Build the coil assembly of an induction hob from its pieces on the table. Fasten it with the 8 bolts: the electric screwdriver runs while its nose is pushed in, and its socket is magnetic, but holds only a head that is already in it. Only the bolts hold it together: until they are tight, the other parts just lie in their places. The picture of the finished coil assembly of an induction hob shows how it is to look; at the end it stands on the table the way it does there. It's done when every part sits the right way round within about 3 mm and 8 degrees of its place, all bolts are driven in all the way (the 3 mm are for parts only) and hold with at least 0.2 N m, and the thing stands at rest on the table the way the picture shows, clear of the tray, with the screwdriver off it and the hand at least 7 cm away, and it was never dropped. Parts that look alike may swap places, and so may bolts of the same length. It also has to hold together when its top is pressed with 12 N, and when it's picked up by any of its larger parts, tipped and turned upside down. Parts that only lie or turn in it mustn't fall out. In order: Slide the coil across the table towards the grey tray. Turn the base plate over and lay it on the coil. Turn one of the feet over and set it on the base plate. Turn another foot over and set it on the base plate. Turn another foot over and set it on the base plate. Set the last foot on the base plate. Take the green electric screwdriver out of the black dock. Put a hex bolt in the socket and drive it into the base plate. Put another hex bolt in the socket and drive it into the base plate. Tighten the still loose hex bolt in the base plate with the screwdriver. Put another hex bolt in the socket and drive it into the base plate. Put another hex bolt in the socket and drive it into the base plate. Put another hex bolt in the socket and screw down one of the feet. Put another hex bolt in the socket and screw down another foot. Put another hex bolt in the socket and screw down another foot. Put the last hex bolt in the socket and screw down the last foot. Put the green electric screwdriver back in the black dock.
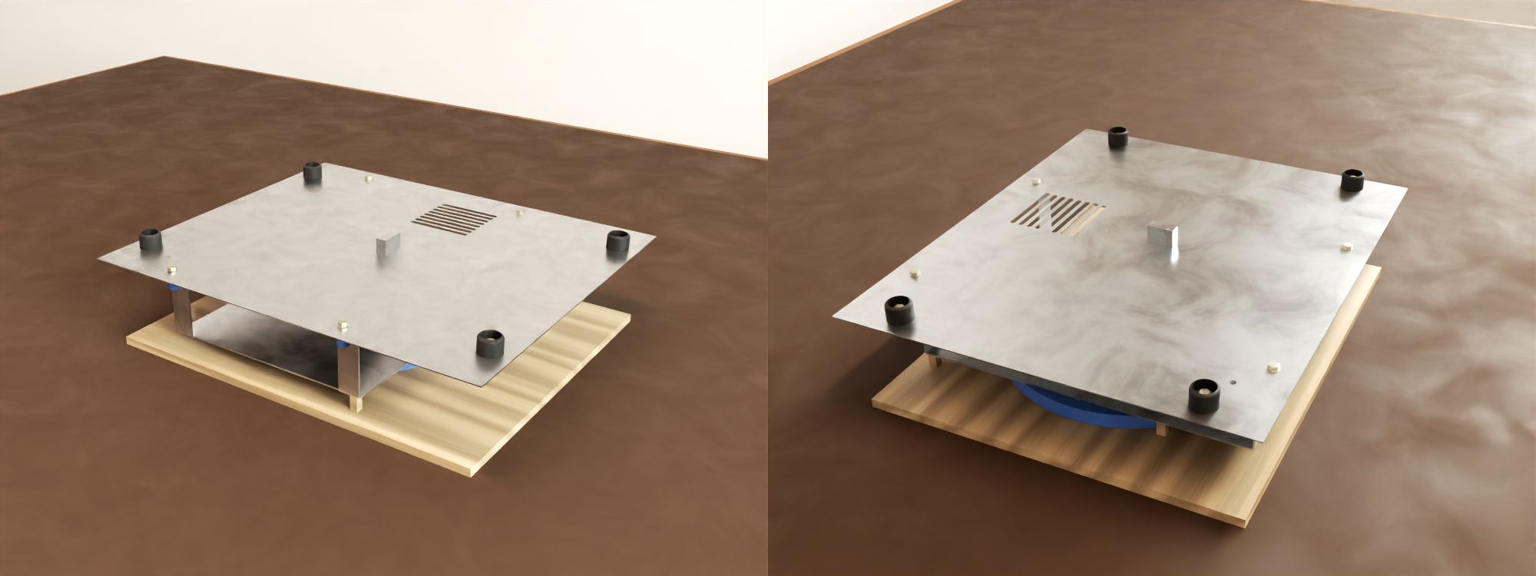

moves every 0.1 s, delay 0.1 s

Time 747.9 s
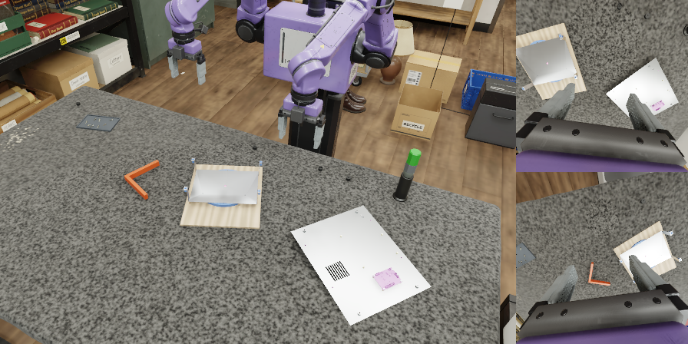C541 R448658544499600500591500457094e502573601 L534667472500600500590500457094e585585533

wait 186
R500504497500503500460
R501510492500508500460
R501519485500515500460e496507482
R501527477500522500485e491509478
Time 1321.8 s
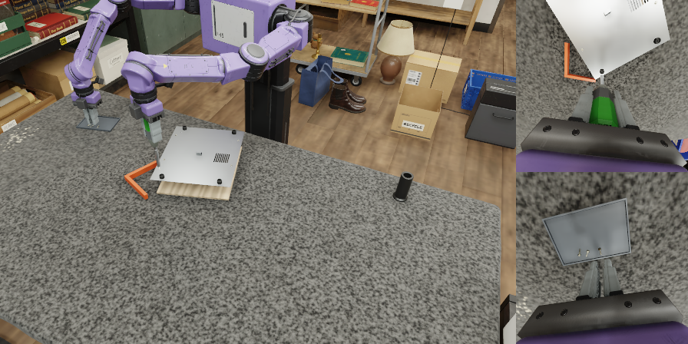C541 R343723575499600500598501481011e370623641 L428674485500600502569501427033e500633526

hold
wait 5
L501499500
L501501500e499505501
L501504501
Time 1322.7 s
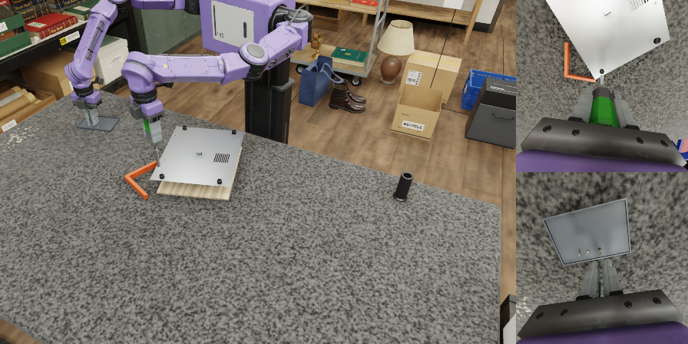C541 R342723575499600500598501481011e370623641 L428674484500600502569501427033e500633525

L501505502
L501506501
L501505501
L501506501
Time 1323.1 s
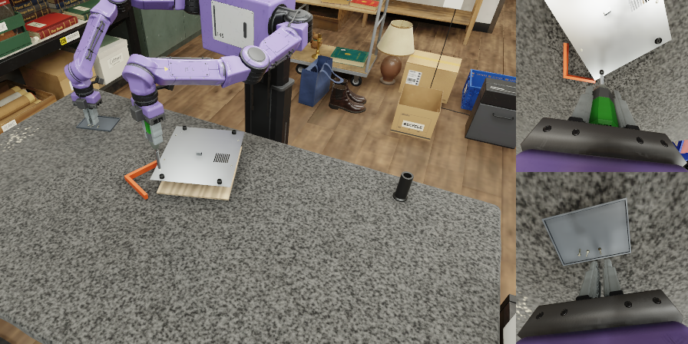C541 R342723575499600500598501481011e370623641 L428676485500600501569501427033e500635525

L501505502
L501506502
L501506502
L501506501
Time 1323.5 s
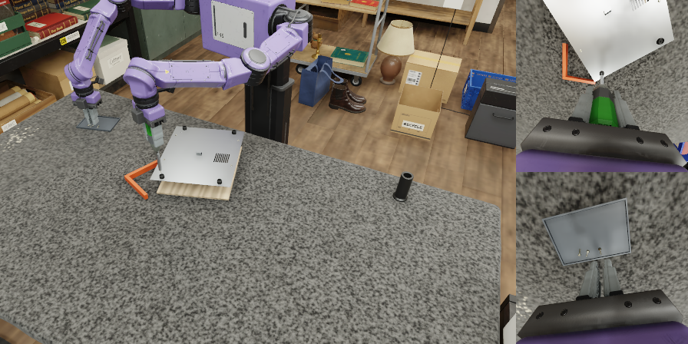C541 R342723575499600500598501481011e370623641 L428679485500600501569501427033e501636525

L501506501
L501504500
L500503500
L500502500
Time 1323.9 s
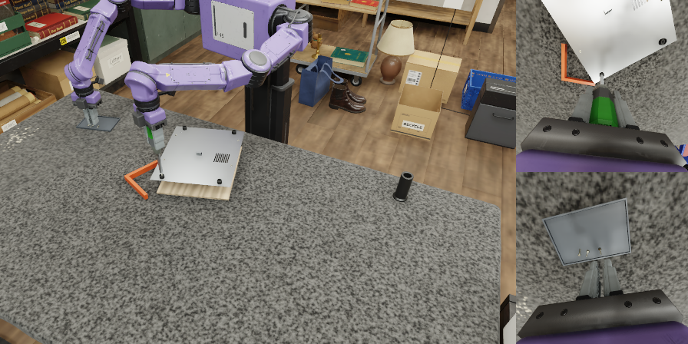C541 R342723575499600500598501481011e370623641 L429682485500600502569501427033e501638525

L500502501
L500502501
L500501500
L500501500
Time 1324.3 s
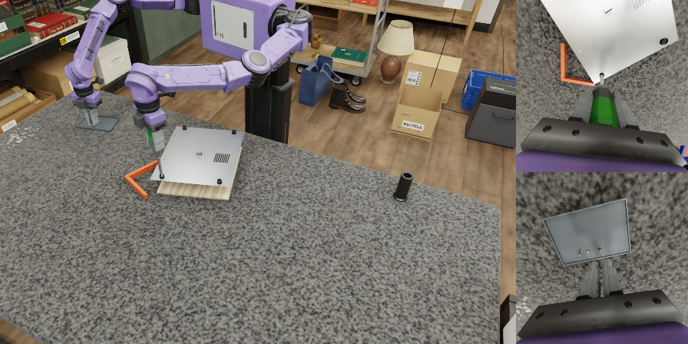C541 R342723575499600500598501481011e370623641 L428683485500600502569501427033e502638525

hold
L501501501
L501501501
L501502501
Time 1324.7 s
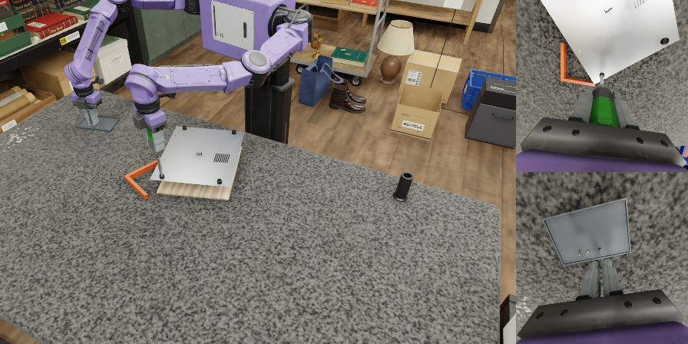C541 R342723575499600500598501481011e370623641 L428683485500600501569501427033e501638525

L500501501
L499501501
L498500501
hold
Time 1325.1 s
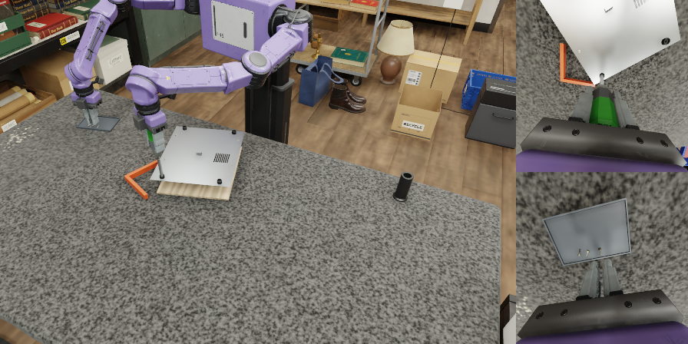C541 R343723575499600500598501481011e370623641 L428684485500600502569501428033e502639525

L499499499
hold
L501499498
L502499500
